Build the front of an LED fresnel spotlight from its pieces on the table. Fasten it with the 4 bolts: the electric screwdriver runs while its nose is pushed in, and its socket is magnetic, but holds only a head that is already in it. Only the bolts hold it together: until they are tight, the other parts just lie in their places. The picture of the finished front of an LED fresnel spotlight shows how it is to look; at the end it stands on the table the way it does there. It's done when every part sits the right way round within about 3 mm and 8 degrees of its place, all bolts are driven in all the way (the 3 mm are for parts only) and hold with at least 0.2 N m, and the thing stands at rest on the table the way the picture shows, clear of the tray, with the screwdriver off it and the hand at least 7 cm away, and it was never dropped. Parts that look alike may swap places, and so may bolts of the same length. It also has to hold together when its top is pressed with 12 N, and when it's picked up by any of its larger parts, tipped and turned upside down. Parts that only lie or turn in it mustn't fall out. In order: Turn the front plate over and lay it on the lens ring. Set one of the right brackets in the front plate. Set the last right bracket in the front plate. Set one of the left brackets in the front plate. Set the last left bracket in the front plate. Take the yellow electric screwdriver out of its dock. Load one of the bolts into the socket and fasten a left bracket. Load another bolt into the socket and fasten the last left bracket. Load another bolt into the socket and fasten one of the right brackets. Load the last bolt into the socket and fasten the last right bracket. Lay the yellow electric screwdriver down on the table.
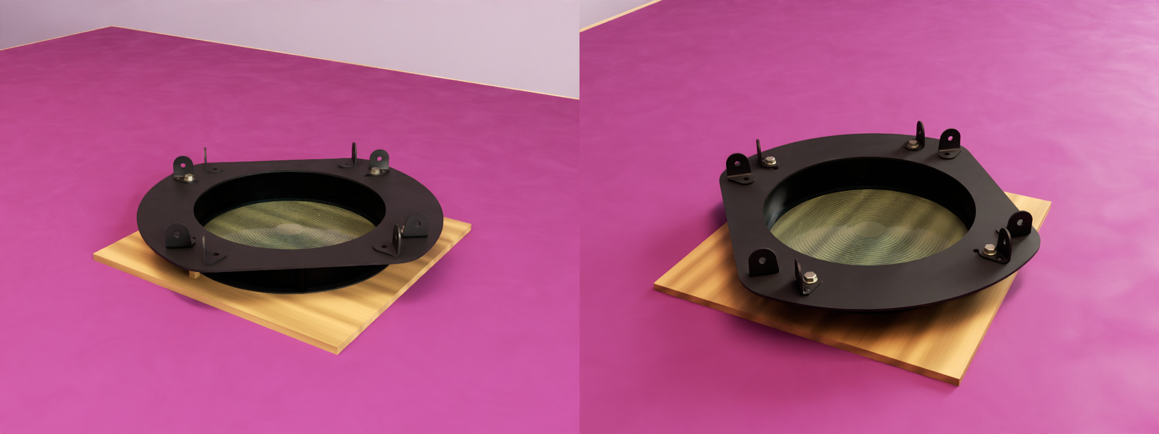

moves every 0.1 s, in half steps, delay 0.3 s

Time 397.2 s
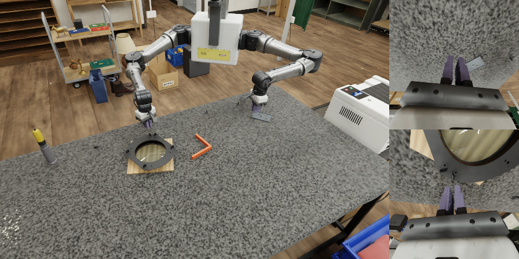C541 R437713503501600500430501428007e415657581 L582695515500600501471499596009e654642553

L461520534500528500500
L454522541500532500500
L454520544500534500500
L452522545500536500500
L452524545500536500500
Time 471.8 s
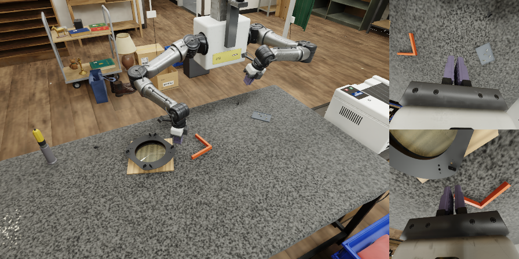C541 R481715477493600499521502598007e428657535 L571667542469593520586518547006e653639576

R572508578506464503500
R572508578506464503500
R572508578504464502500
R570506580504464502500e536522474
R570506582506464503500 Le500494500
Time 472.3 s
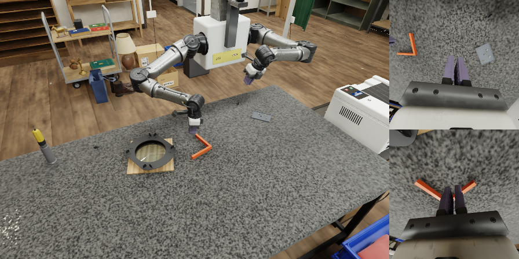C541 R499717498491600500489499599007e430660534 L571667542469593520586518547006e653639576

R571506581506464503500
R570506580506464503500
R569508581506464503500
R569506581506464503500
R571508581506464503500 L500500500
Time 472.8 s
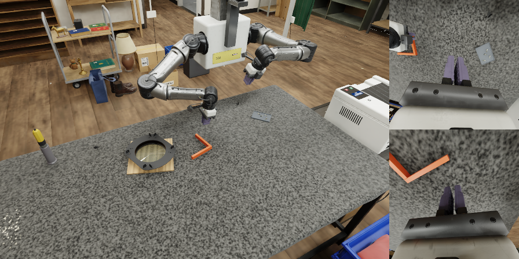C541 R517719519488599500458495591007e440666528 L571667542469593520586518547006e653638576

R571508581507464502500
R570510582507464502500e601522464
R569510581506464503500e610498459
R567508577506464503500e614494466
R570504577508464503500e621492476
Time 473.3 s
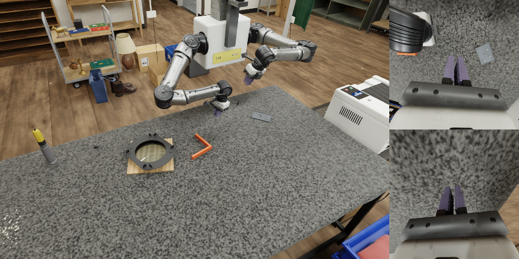C541 R535721540486599501432490572007e460677521 L571667542469593520586518547006e653639576

R571508581508466503500e628498486
R573506582507466502500e633488492
R571506581507466502500
R572506578508464503500
R571506581508464503500
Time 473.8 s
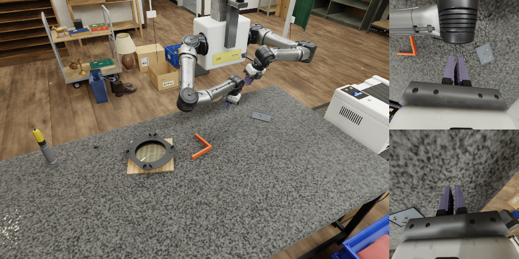C541 R553723561483598501413484546007e491677513 L571667542469593520586518547006e653639576

R570506580508466503500
R565506571507470502500e604494534
R548504551506476500500e581472522
R529502530503484500500
R511500514
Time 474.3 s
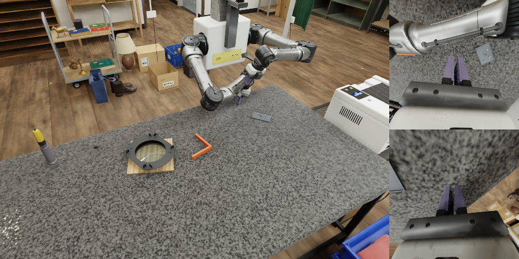C541 R571724581479598502404479516007e523679520 L571667542469593520586518547006e653639576

R501500504
hold
hold
hold
hold
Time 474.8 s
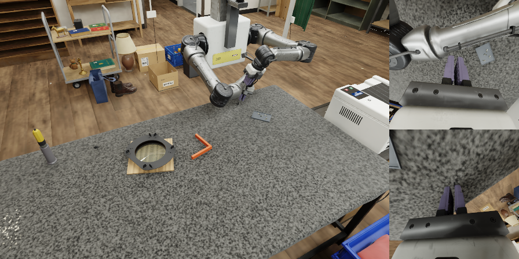C541 R576725587479598501402479506007e535676524 L571668542469593520586518547006e653639576

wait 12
R500504500
R497510500500498500500
R494522500
R493534501503498500500
R493540501503498500500
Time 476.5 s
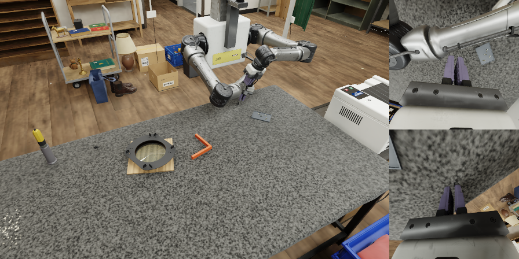C541 R576725587479598501402479507007e535676523 L571667542469593520586518547006e653639576

R491538503500496500500
R491534503
R493530504
R496520501
hold
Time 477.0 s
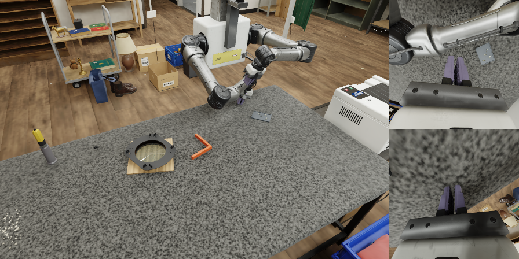C541 R575733587479598502402479504007e533680524 L571667542469593520586518547006e653639576

hold
R500500500500500500497
hold
hold
hold
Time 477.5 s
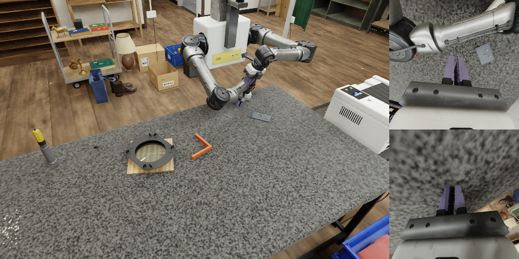C541 R574737587479598501402479504007e532682525 L571667542469593520586518547006e653639576

R500500500500500500509
hold
R500500500500500500497
hold
R500500500500500500497
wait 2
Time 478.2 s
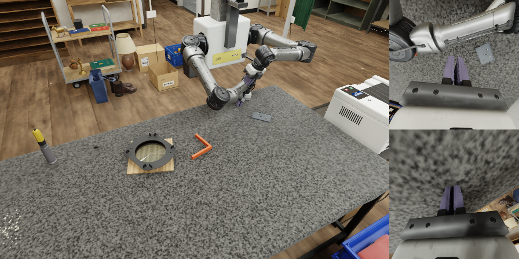C541 R574737588479598501402479504006e532682525 L571667542469593520586518547006e653639576

hold
hold
hold
hold
hold
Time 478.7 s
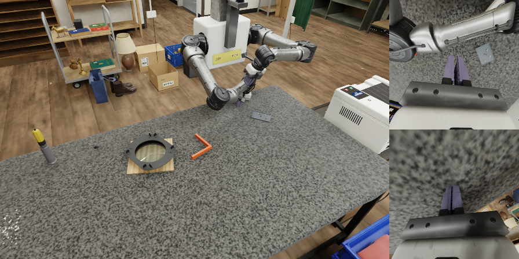C541 R574737588479598501402479504001e532682525 L571667542469593520586518547006e653639576

R500494500
R501484499
R501468499
R501456499
R500450500
R499450499
R500458500
R500472500
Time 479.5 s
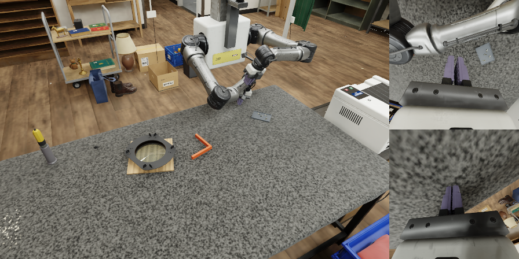C541 R574731587479598501402479504001e533679524 L571667542469593520586518547006e653639576

R500486500
hold
hold
R500500500
hold
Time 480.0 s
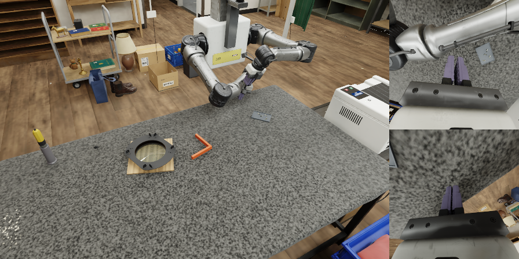C541 R574722587479598501402479504001e534675522 L571667542469593520586518547006e653639576

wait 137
R496498496500502500500
R485498487500506500500
R465494472499512501500
R442492456497520500500
R426488443496526498500
R420490436496530498500
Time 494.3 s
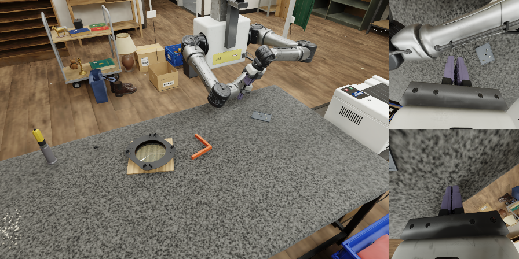C541 R572722586479598502402479506001e532675521 L571667542469593520586518547006e653639576

R418490434497530500500
R418488434497530500500
R418486434496530498500
R420488436496530498500
R417490436497530500500
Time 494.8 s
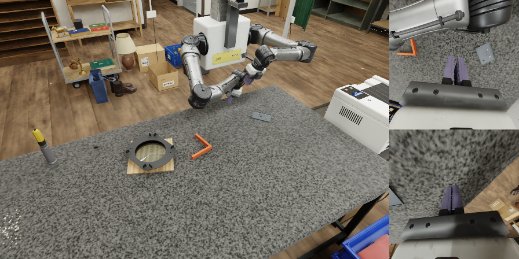C541 R553719570481598504407480530001e507671512 L571667542469593520586518547006e653639576

R418490434497528500500
R418488431497530500500
R418488431496530498500
R415488431494530500500
R415490431496530501500
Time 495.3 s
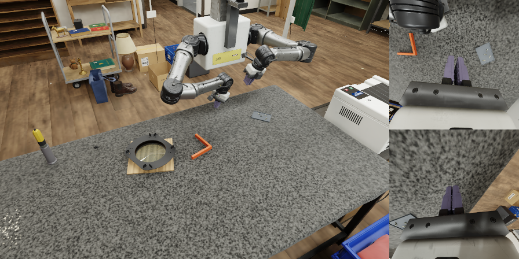C541 R532716553483598506418483554001e472663512 L571667542469593520586518547006e653639576

R415492431497530500500
R417490433496530498500
R417490436496530498500
R415492437496530498500
R415496440496530498500
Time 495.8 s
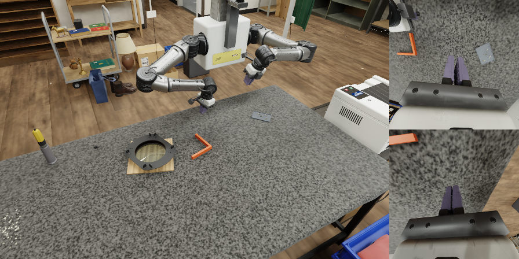C541 R510714536486599507435485575001e440654525 L571667542469593520586518547006e653639576

R417498444494532500500
R419498447494534500500
R419498447497534500500
R418500448497534500500
R421500451496532498500
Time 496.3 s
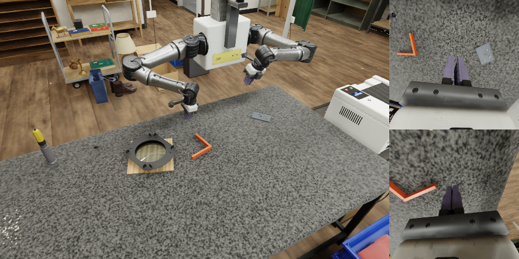C541 R489712520489599507458489590001e420647542 L571667542469593520586518547006e653639576

R421502454494534500500
R421502454494534500500
R421504454496534498500
R420504457496536498500
R420506460494536500500
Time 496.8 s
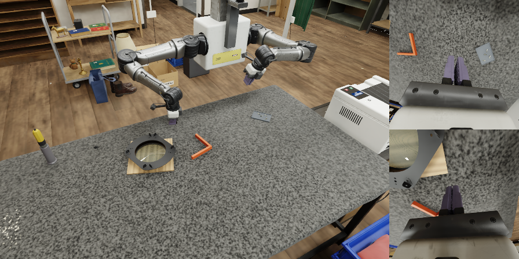C541 R468712507492599507487492599001e412643554 L571667542469593520586518547006e653639576

R420506463494536500500e490500521
R422506464496536498500
R425506464496536498500
R423508463494536500500
R423510463494536500500
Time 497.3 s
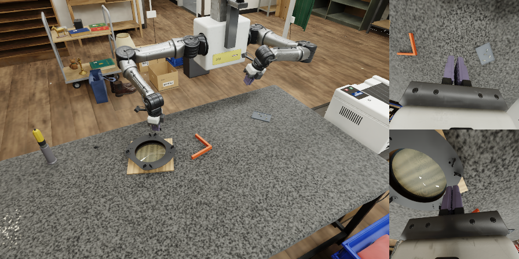C541 R447714496495600505519496598001e409641559 L571668542469593520586518547006e653639576

R420510463496536498500
R420508463496536498500
R422508461494536500500
R429510463494534500500
R441516470496528498500
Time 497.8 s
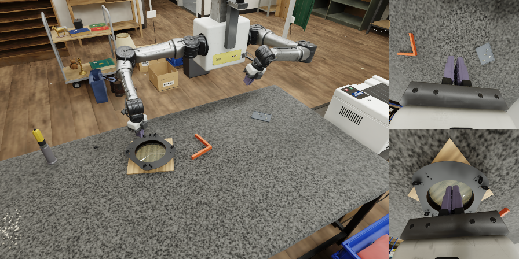C541 R427716487498600503550499587001e409641560 L571667542469593520586518547006e653640576

R461526482497518500500
R479534492499508501500
R492540497
R497532500
R500516500
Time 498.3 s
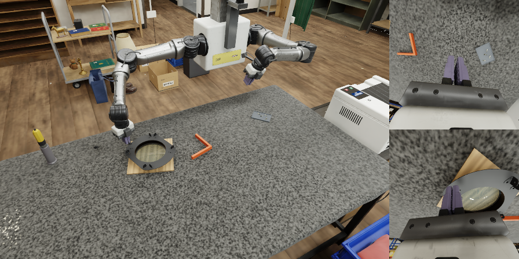C541 R413720479499600500569501573001e411643556 L571667542469593520586518547006e653640576

hold
R500500500
hold
hold
hold
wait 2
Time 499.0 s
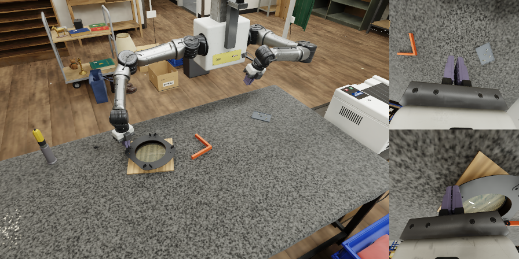C541 R412726479499600499569501572001e412645554 L571667542469593520586518547006e653640576

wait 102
R500502500
R500506500
R500508500500502500500
R500508500
R500506500
hold
hold
hold
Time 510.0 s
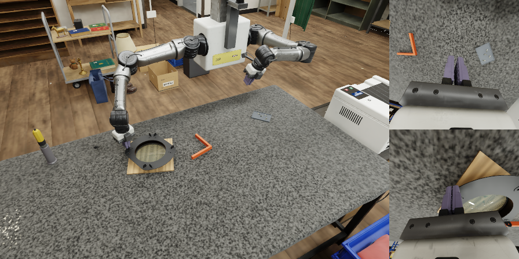C541 R412727479499600499570501572001e413645553 L571667542469593520586518547006e653640576

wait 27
R501500501501500499500
R501502501502500496500
hold
R500502500
R501502499
hold
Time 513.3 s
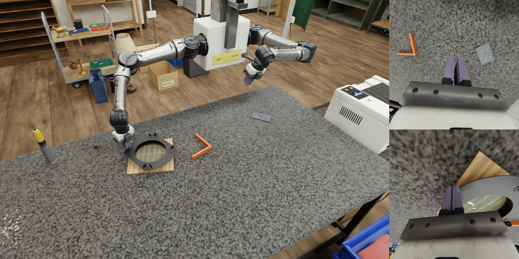C541 R412727479501600500570500572001e413646553 L571667542469593520586518547006e653640576

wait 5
R501500501500500500508
hold
hold
hold
hold
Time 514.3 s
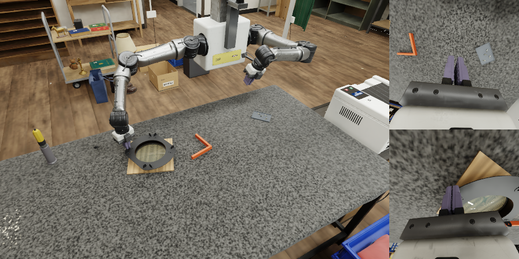C541 R412728479501600500570500572001e413646553 L571667542469593520586518547006e653640576

R499490499
R500476500
R500464500
R500458500
R500454500
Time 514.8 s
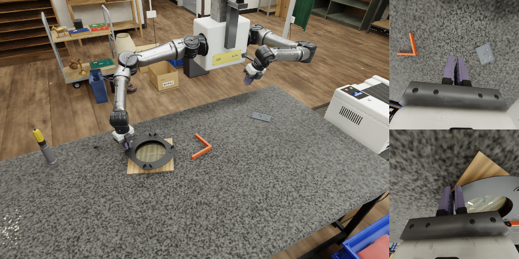C541 R412727479501600500570499572007e413646553 L571667542469593520586518547006e653640576

R500452500
R500460500
R500474500
R501488499
hold
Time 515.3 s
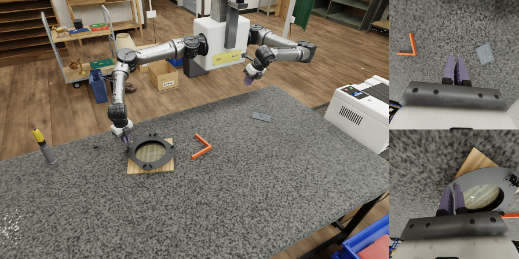C541 R412716479501600500570500572007e411643556 L571667542469593520586518547006e653640576

R500500500
hold
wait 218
R511498503
R525496506500502500500
R548492510500504500500
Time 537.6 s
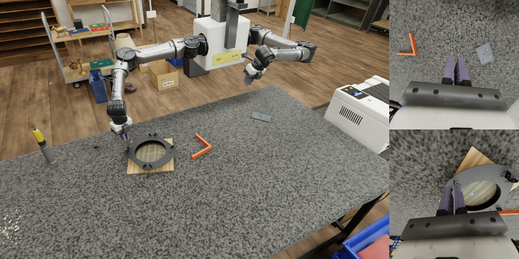C541 R412713479501600500570500572007e410642557 L571667542469593520586518547006e653640576

R570488513500506500500
R590486516500506500500
R599488519500508500500
R604488520500508500500
R607490520500508500500
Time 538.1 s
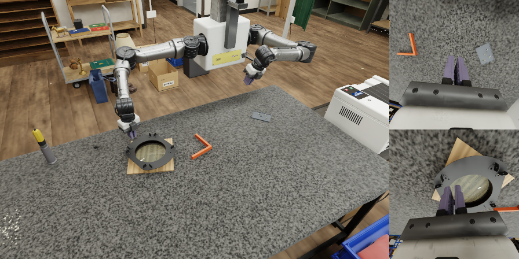C541 R424711482500600500572500570007e410641559 L571667542469593520586518547006e653640576

R606490521501506499500
R601490520501506499500
R600488518500508500500
R601488517500508500500
R601488517500508500500
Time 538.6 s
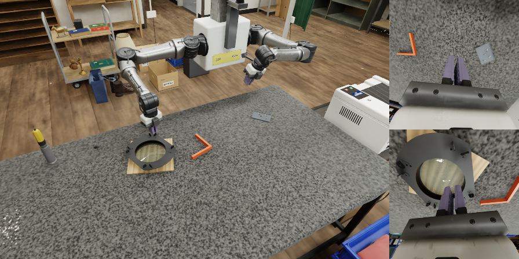C541 R450708487500600500576500565007e411642557 L571667542469593520586518547006e653640576

R600488518500508500500
R601488520501508499500
R601488520501506499500e538512450
R604486520500506500500
R604484520500508500500
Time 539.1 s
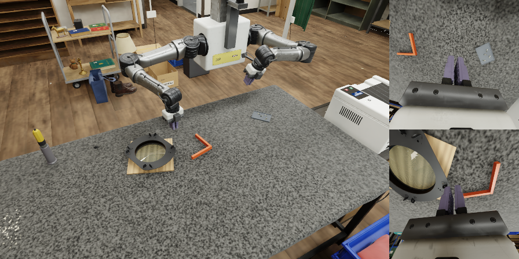C541 R476705492499600499581501559007e416645548 L571667542469593520586518547006e653640576

R603486521500508500500e555516442
R603486521500508500500
R604488520500506500500
R604490520500506500500
R603490518500508500500e578510445
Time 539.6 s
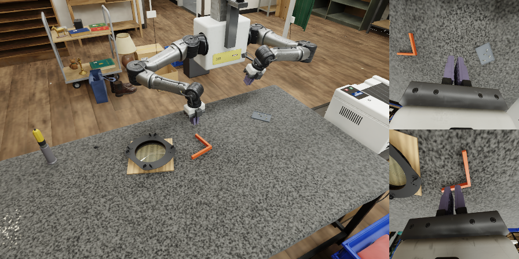C541 R503701497499600500585501553007e428649534 L571668542469593520586518547006e653639576

R600488521500508500500
R597488521500508500500
R591490521501506499500
R572490515501504499500
R546492508500504500500
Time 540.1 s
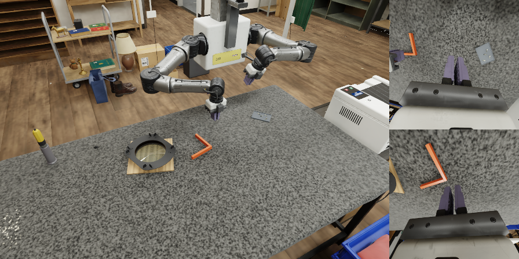C541 R529698502499600499588501548007e447653520 L571667542469593520586518547006e653639576

R523496503e521494491
hold
hold
hold
hold
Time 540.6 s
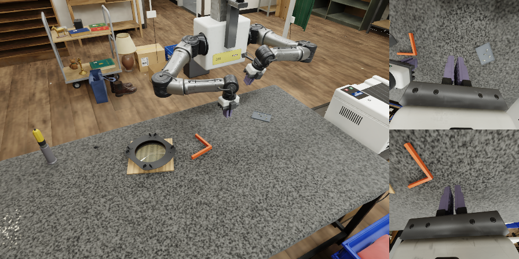C541 R543696505499600500590501544007e462654513 L571667542469593520586518547006e653639576

hold
B500499498
B500499488
B500500471
B500501454
B500500440
B500500432
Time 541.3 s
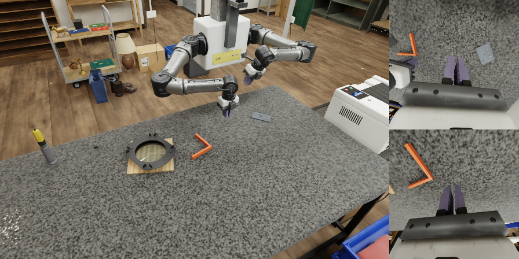C541 R541696505499600500590501543007e460654514 L570667542470593520587518547006e652639575

B500500431
B500500435
B500500444
B500500458
B500500476
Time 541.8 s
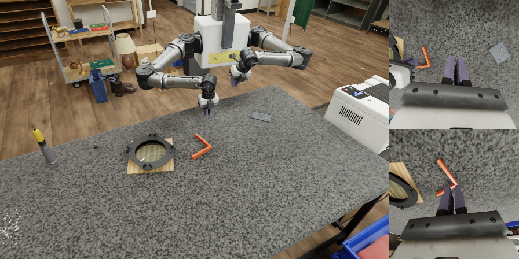C541 R514696508499600500597501524007e437654533 L550667538474593526594518528006e638639553

B500500489
B500500484
B500500468
B500500450
B500500438
